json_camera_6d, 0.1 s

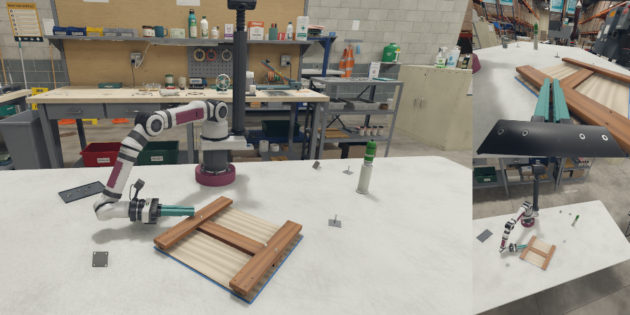R -140 164 866, 98 6 17, 14 35 -93, 6. Camera 1278, 2 -93 -36
{"arm": {"position": [-0.140, 0.164, 0.866], "rotation": [0.114, -0.935, -0.336, 0.136, 0.349, -0.927], "gripper": 0.006}}

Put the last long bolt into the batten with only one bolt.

{"arm": {"position": [-0.140, 0.166, 0.867], "rotation": [0.117, -0.935, -0.334, 0.136, 0.348, -0.927], "gripper": 0.000}}
